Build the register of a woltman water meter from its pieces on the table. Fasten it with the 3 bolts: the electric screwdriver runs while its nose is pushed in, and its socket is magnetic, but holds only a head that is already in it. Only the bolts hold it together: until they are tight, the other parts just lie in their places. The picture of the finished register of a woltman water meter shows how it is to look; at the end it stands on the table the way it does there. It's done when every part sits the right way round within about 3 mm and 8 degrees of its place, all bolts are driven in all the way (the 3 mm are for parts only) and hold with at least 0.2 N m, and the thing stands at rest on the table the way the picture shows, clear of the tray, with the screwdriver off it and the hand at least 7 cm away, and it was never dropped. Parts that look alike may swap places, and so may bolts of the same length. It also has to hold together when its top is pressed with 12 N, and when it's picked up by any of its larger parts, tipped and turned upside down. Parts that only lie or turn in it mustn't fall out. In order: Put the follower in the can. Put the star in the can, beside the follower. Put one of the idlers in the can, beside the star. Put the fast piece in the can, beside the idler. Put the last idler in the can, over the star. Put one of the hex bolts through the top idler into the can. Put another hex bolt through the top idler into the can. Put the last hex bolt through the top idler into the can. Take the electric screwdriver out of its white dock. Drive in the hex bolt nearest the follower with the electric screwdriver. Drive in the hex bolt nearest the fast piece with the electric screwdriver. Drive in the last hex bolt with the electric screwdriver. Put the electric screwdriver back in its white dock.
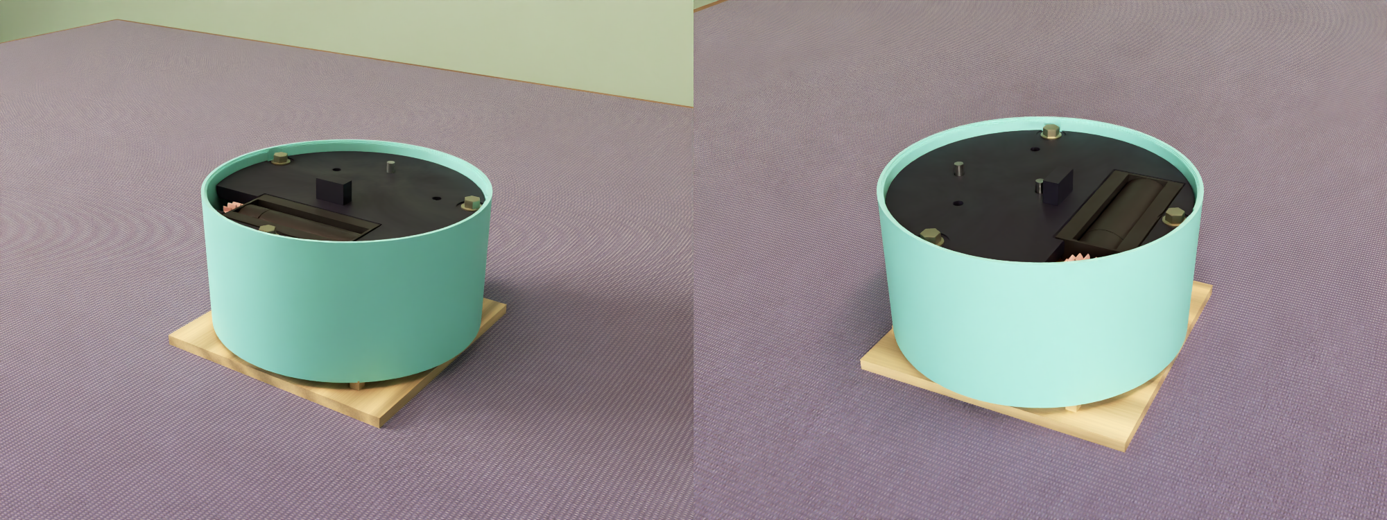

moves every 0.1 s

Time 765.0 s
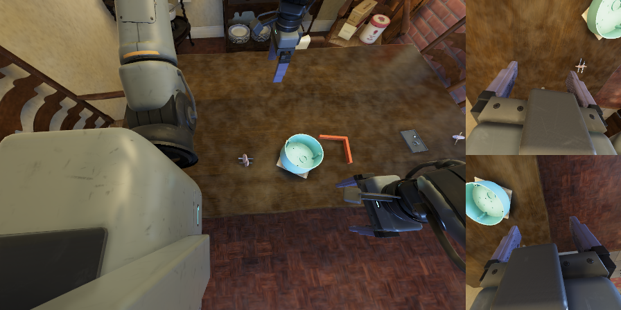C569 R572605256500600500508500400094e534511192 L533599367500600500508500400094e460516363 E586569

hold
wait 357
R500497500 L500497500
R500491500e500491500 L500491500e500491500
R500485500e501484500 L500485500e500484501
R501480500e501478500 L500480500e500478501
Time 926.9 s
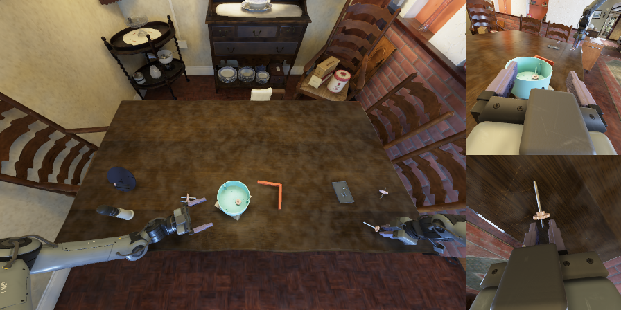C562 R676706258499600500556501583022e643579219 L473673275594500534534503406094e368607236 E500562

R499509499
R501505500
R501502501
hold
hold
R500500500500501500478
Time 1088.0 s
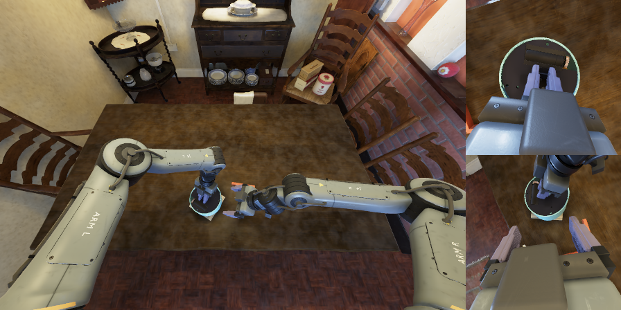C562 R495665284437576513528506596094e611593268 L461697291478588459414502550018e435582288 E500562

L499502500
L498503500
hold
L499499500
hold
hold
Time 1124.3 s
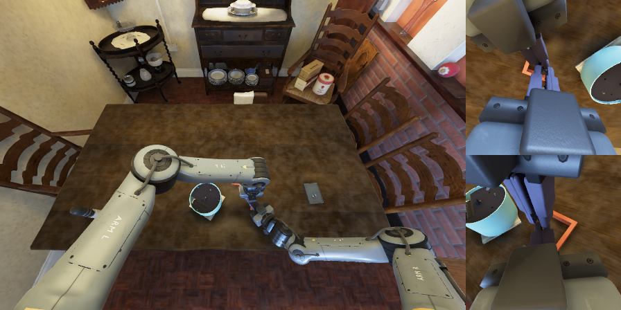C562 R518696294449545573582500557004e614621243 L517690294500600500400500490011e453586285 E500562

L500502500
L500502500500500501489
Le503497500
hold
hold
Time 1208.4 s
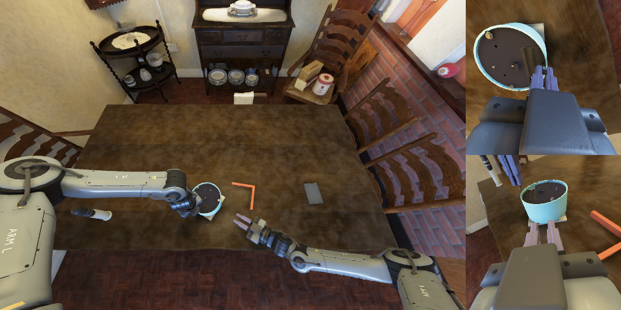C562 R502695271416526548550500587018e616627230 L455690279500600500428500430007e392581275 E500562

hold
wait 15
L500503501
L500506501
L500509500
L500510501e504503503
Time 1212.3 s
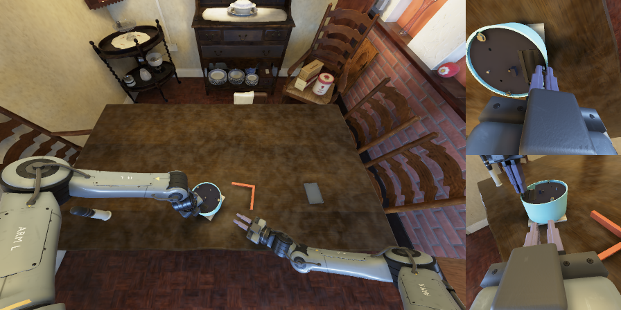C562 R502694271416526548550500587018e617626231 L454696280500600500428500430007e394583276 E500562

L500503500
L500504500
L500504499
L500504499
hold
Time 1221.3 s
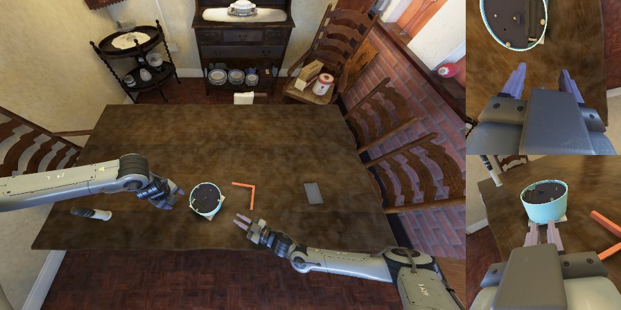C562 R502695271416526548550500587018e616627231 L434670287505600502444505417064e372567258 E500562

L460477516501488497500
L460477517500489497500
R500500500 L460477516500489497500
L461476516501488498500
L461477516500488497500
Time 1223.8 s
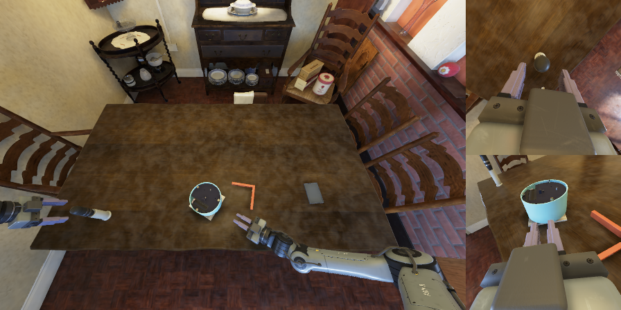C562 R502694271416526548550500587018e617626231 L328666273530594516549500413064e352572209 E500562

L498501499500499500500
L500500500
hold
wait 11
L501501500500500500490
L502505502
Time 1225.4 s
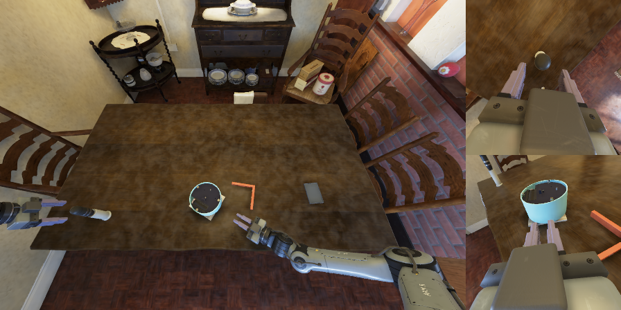C562 R502694271416526548550500587018e617626231 L328667273530594517550500413064e352572209 E500562

L504510503
L506516505
L508520505
L509521506
L508520505
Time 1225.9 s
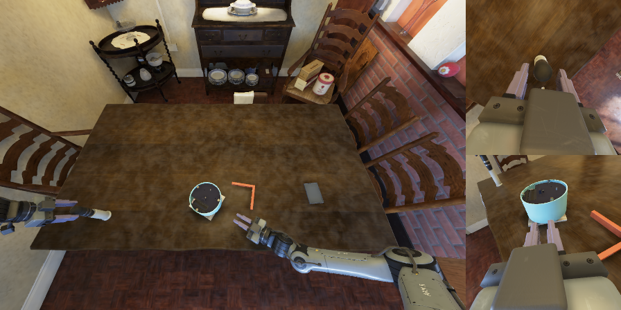C562 R502694271416526548550500587018e617626231 L331676275530594517550499413054e352573212 E500562

L506517503
L504512502
L502506502
L500503501
hold
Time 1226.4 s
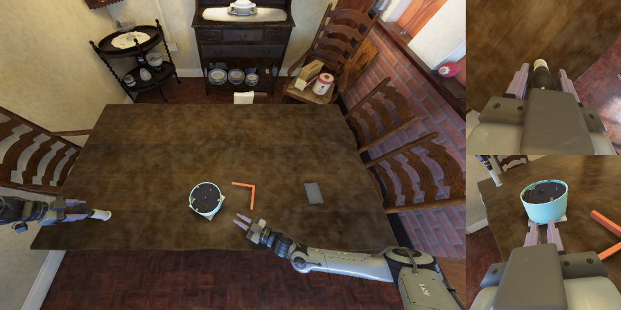C562 R502694271416526548550500587018e617626231 L333682277530594517550500413054e353574215 E500562

hold
L501500500500500500460
L501500500500500500460
L500500500500500500460
hold
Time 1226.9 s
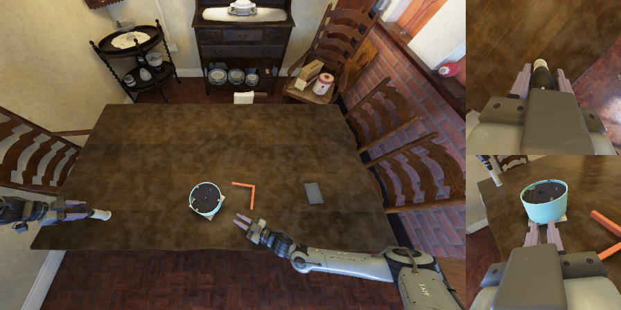C562 R502694271416526548550500587018e617626231 L333682277530594517550500413039e353574215 E500562

L500500500500500500460
L500500500500500500490
L500500500500500500490
L500500500500500500490
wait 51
R500500500500500499482
R497499503502500498500 L500497501
R492497507505499496500 L500494501
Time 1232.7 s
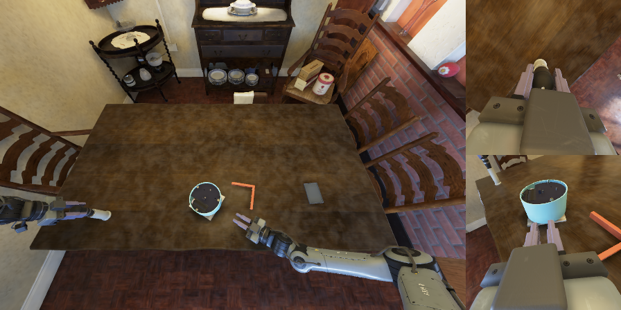C562 R501693272417527549550497587018e616626231 L334681277530594517550500413037e353574214 E500562

R484493514510499493500 L500487501
R477490521514499490500 L499481500
R470488527518499487500 L499475500
R465486531521499484500 L500472500
R464485533522498483500e470506526 L499471500
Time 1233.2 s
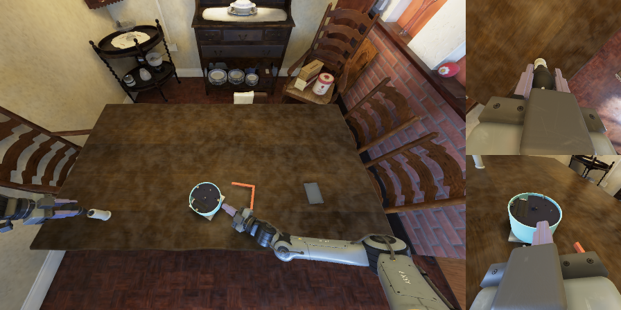C562 R485687285422529556542458581000e607631239 L333669277529594517550500413037e352572210 E500562

R466484534522498482500 L500471499500500499500
R469486532522498480500 L503472500
R470489525522498479500 L505473500501502500500
R476492517523498477500e470501520 L512475501502505501500
R482496510523497475500 L520479503503507502500
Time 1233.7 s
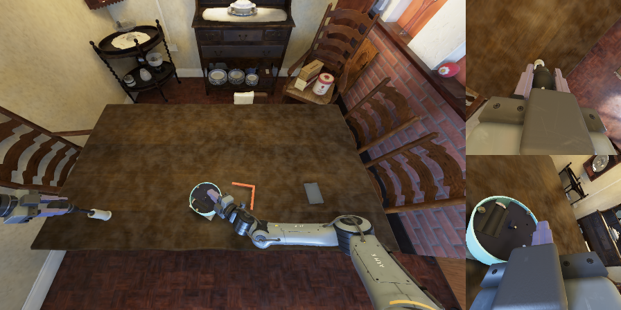C562 R471681298431532565516420557000e590632252 L336656277530594517547501412037e352571204 E500562

R488499505524496473500 L531483504504511502500e500504485
R493503500524496472500 L539486505505514503500
R495505496523496471500 L544487506505516504500
R495505496523496470500 L548486504505517504500
R495505496522496469500e470500508 L549485505506517504500
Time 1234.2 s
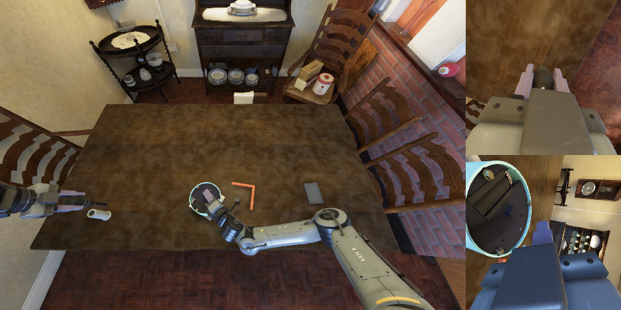C562 R466683298445535576459410511000e576633257 L361647279527595518518513403037e352572196 E500562

R495505496521496468500 L548487505506517503500e500503497
R495504496520495467500 L547487506505517503500
R495503496518495466500 L546486506505517504500
R495502496517496466500e471503494 L544487506506519505500
R495503496517495466500e476512481 L541490506507521505500
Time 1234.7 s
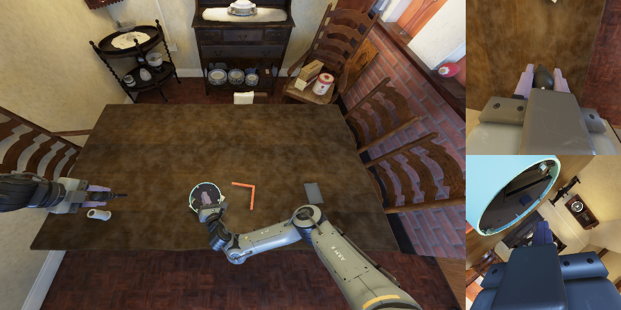C562 R463685296460536584414454479000e560634259 L386641283525595519482524405037e352571198 E500562

R496506495514495468500e482518474 L538494506507525506500
R497507496512496471500e483517477 L534497505508528507500
R497507498509497478500 L530499504509531508500
R497507498506498485500 L527502503510533509500
R499506499503499491500 L526503503510534510500
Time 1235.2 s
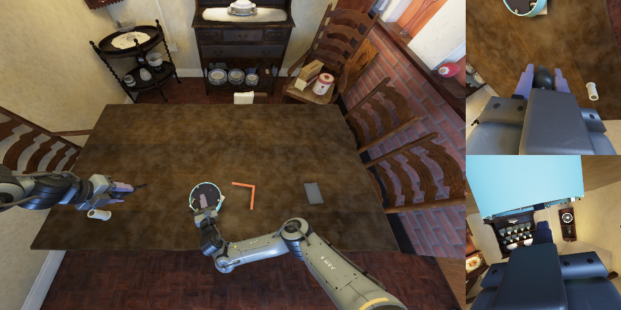C562 R462689294470536589405498469000e551640250 L404641285522595521430530436037e352569207 E500562

R500506499501500496500 L525503502509535510500
L525503503509535510500
R499501500 L525503504509535510500
L526503504508534510500e504493525
R500500500 L525503504508534510500
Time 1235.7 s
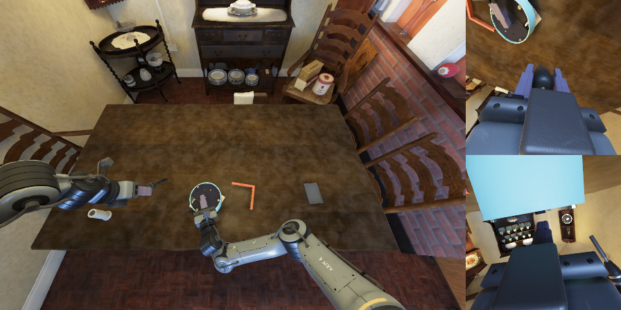C562 R461691294471536589405500469000e550641249 L418644287518596523402518500037e353569219 E500562

L525503504508535511500
L525504503508535511500e509494530
Re502503502 L526502504508535511500
L525502504507535511500e512493532
Re502503502 L525503503506534511500
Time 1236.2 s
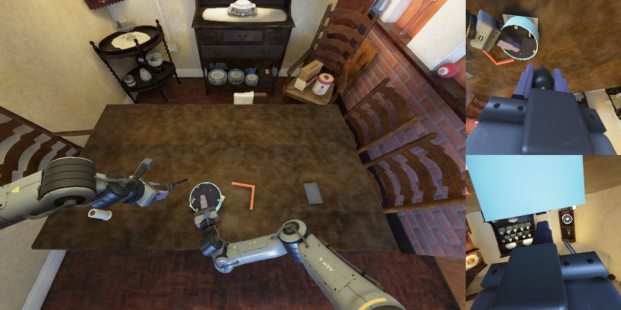C562 R462692294471536589405500469000e550641249 L433647289514596525423494563037e359567237 E500562

L525502504507534511500e516491532
L524504501506535512500
L525501502506535512500
L525503502505535512500
L526502502505535511500e525493531
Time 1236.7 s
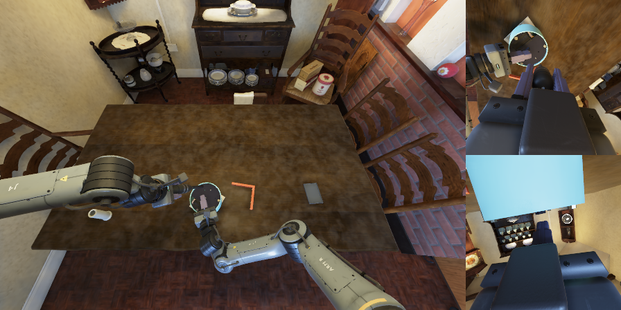C562 R462691294471536589405500469000e550640249 L446648291509596528483474595037e369563255 E500562

Re501503502 L526502503505534512500
L526502503505534512500
L526503503504535512500e532494528
Re501499500 L526501504504535512500
L526503503504534513500e535493524
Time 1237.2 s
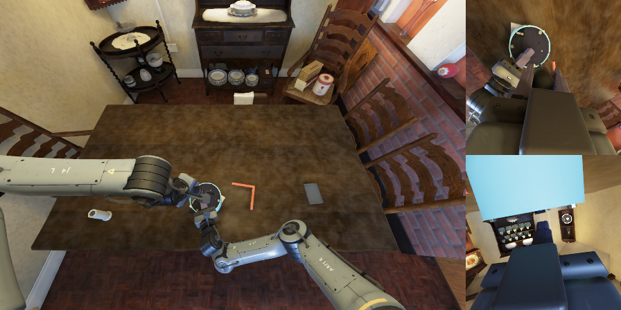C562 R462691294471536589405500469000e550640249 L461649292505595530552471581037e386558271 E500562

L525504502503534513500e540484522
L525502504503535513500
L525503504503535513500e538489517
L525504502502533513500
L524503504502532512500
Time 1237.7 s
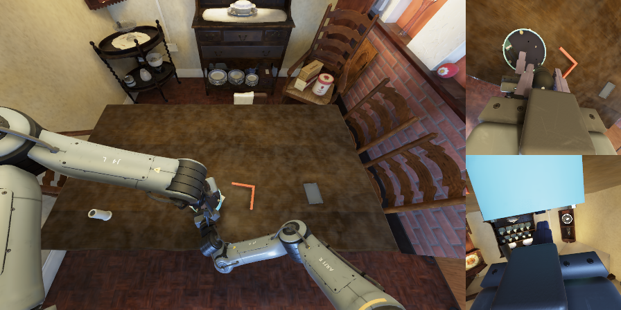C562 R462691294471536589405500469000e550640249 L475653294502594533595488529037e408553282 E500562

L519505503502527511500
L515505502501520508500
L510504502500513505500
L505503501500507503500
L502502500
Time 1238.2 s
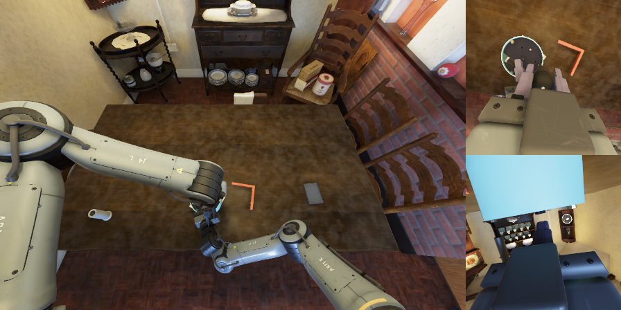C562 R462691294471536589405500469000e550640249 L481655295500594534600500501037e418554285 E500562

L500500500501501500500
hold
L500499500500500500500
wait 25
R500501500
R500505500
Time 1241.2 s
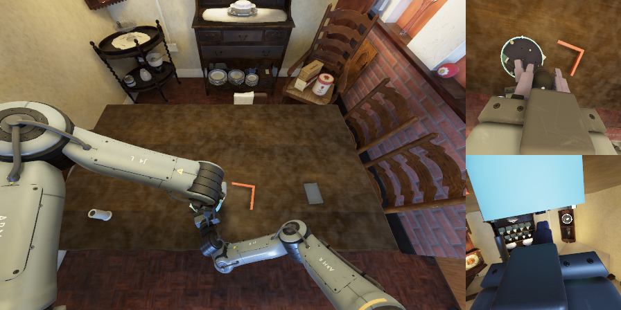C562 R462691294471536589405500469000e550640249 L481656295500594534600500500037e419554286 E500562

R500507499
R501506499
R501505500
R500505501
R500505501
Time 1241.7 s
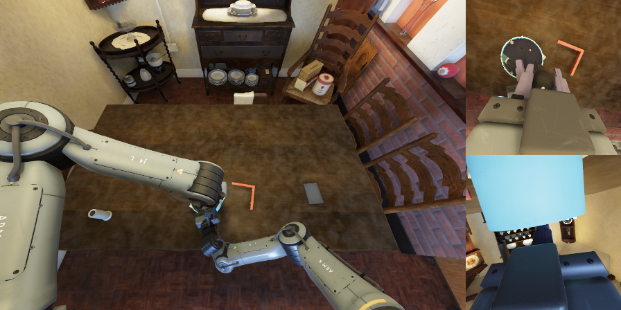C562 R462694294471536589405500469000e549641247 L481656295500594534600500500037e419554286 E500562

R500506500
L500499500
hold
R502505498
hold
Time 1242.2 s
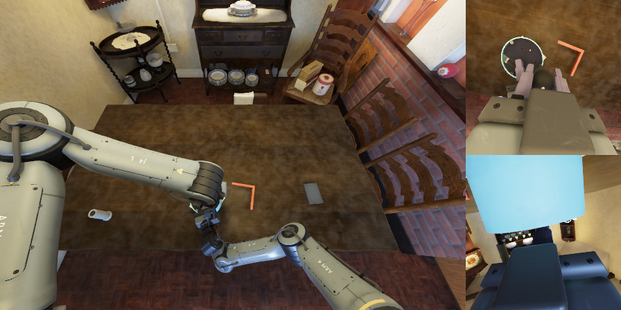C562 R461695294471535589405500469000e549642247 L481656296500594534600500500037e419554285 E500562

hold
hold
hold
Re508516479
hold
R502506498
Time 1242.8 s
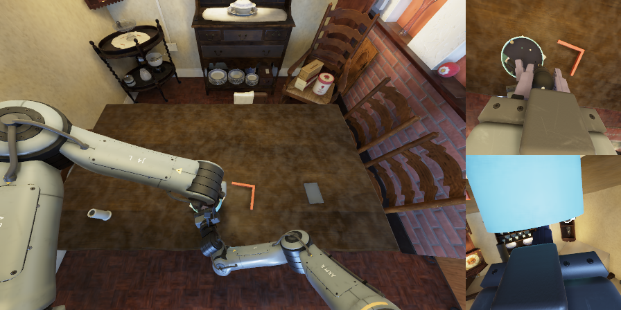C562 R461694294471535589405500469000e551644242 L481655295500594534600500500037e418553285 E500562

R502505500
R502505499
hold
R502506499
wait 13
L500500499
L499503497
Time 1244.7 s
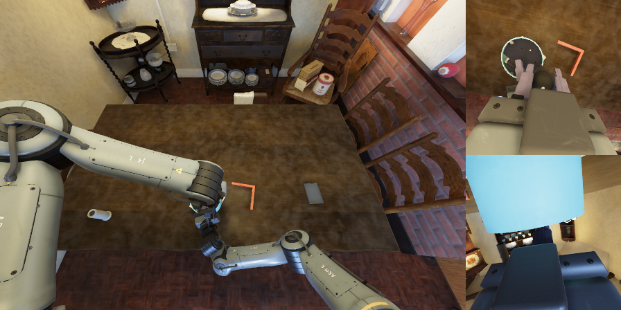C562 R461694294471534589405500469000e551645241 L481655296500594534600500500037e418553285 E500562

L498507495
L499509496
L499509497
L499507498
L500506498
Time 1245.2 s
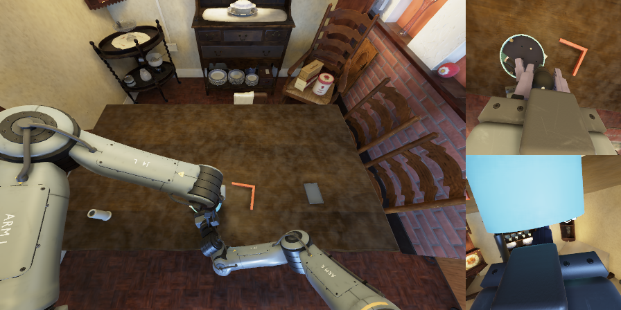C562 R461694294471534589405500469000e551645241 L480659294500594534600500500037e419557286 E500562

L500504499
L500502500
L500501500
hold
hold
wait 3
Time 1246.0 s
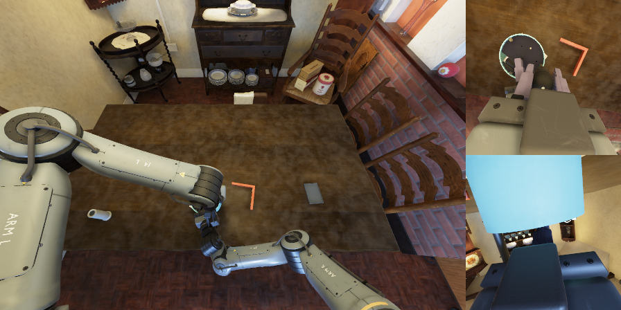C562 R461694294471534589405500469000e551645241 L480660294500594534600500500037e419557286 E500562

L500503500
hold
L500503500
L500504499
hold
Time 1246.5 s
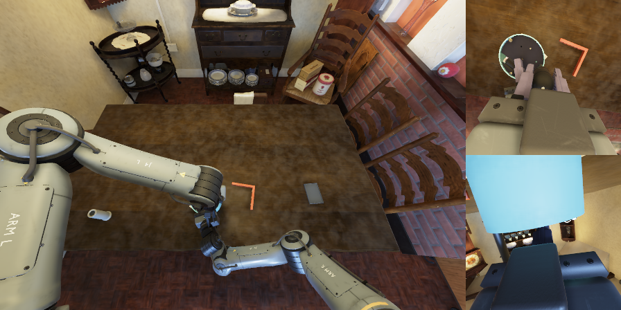C562 R461694294471534589405500469000e551645241 L480661294500594535600499500037e419558286 E500562

hold
L500504499
L500505498499500501500
L499504499
hold
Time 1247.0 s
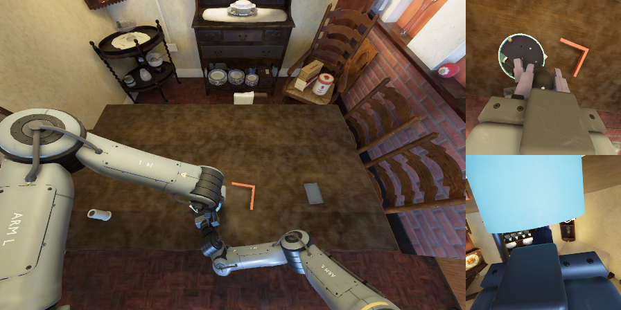C562 R461694294471535589405500469000e551645241 L480662294500594534600500500037e419559286 E500562

L500503499
L500504499
hold
hold
hold
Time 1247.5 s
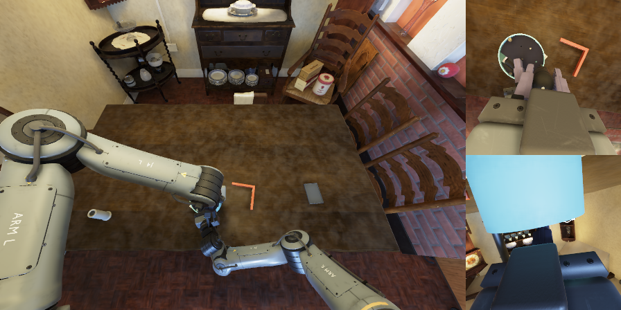C562 R461694294471534589405500469000e551645241 L480662294500594534600500500037e419559286 E500562

L500504499
hold
hold
hold
L499504498
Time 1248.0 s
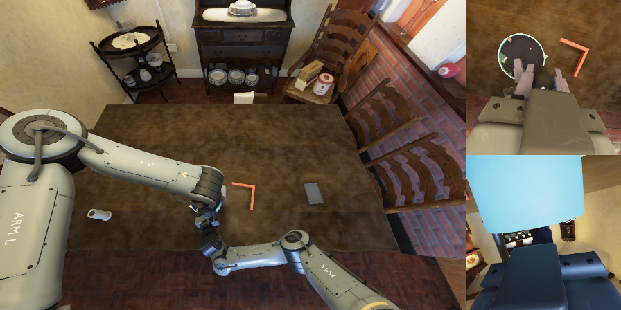C562 R461694294471534589405500469000e551645241 L480662294500594534600500500037e419559286 E500562

hold
L500504499
L500504499
hold
hold
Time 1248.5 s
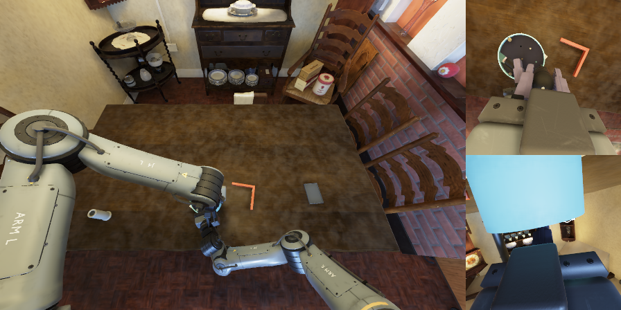C562 R461694294471534589405500469000e551645241 L480663294500594534600500500037e419559286 E500562

L500504499
hold
L499504499
hold
L500504498
